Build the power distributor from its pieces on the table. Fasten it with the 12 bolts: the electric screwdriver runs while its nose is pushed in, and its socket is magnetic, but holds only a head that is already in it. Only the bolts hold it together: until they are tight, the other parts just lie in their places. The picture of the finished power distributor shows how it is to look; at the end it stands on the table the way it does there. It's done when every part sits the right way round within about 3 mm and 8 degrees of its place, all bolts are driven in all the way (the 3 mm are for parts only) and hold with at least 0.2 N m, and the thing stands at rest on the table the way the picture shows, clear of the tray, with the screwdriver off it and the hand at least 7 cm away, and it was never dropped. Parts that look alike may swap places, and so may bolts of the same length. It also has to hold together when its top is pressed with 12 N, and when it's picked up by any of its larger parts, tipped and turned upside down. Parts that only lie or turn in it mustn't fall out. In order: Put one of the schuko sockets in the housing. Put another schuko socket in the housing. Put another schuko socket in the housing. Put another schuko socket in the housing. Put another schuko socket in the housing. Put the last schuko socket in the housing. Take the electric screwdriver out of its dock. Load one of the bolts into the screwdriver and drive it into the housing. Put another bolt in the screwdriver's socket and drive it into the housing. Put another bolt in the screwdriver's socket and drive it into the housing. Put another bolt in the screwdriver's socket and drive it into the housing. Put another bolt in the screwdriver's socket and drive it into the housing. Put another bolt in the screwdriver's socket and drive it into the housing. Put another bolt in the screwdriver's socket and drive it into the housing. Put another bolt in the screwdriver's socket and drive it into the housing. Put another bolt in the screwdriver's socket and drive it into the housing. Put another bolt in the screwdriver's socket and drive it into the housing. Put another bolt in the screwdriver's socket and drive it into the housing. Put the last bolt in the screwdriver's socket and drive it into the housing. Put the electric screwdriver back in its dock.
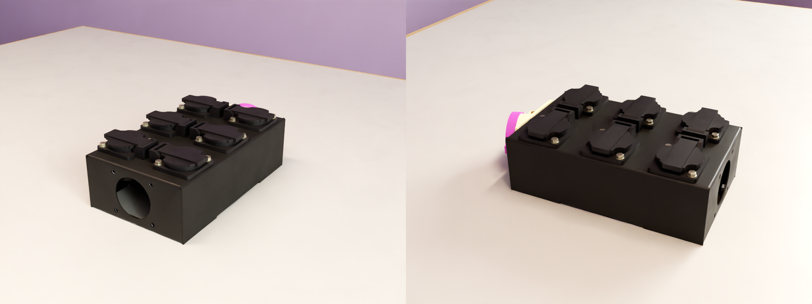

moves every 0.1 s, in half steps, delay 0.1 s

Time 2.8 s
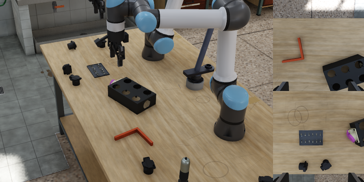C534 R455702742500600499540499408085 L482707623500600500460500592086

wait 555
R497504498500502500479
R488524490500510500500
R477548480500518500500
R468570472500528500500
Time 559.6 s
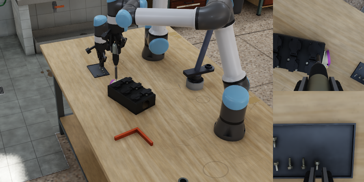C534 R455788758500600499460501592010 L479727687500600498420501560034

hold
hold
hold
hold
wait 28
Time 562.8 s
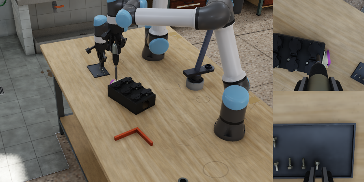C534 R455788758500600499460501592010 L479727687500600498420501560034

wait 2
L502502501
L502506504
L502510504
L502510501
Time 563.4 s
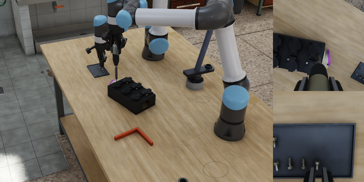C534 R455788758500600499460501592010 L479728688500600498420501560034

L500510500
L498508499
L500508500
L500506500
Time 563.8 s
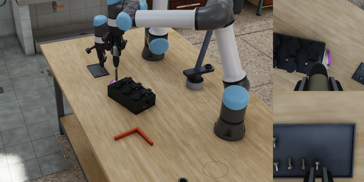C534 R455788758500600499460501592010 L479731687500600498420501560034

L500506500
L501504498
hold
hold
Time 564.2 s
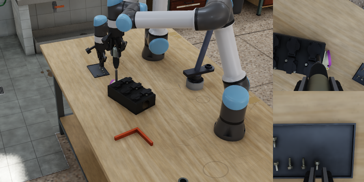C534 R455788758500600499460501592010 L479732687500600498420501560034

hold
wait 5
L500500500
L500506500
L500510500
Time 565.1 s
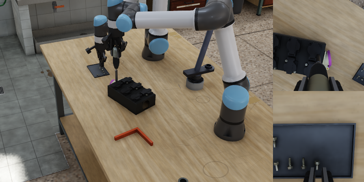C534 R455787758500600499460501592010 L479733687500600498420501560034

L500512500
L500512500
L500512500
hold
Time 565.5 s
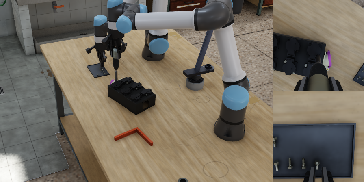C534 R455787758500600499460501592010 L479734687500600498420501560034

L500510500
L500512500
hold
hold
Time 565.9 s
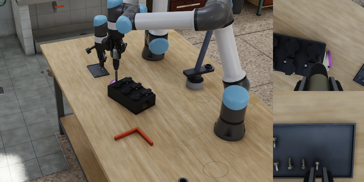C534 R455787758500600499460501592010 L479735687500600498420501560034

L502512501
hold
L500512500
hold
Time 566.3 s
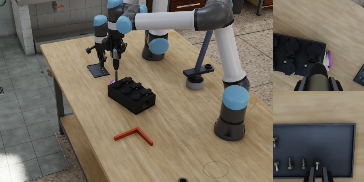C534 R455787758500600499460501592010 L479735688500600498420501560034

L501512498
hold
L500514500
hold
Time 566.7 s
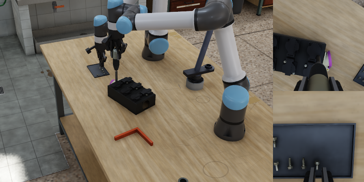C534 R455787758500600499460501592010 L479735687500600498420501560034

hold
hold
hold
hold
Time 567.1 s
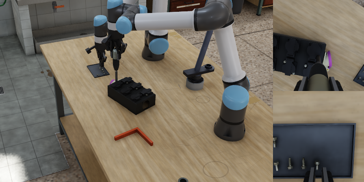C534 R455787758500600499460501592010 L479735687500600498420501560034

hold
hold
L502512501
hold
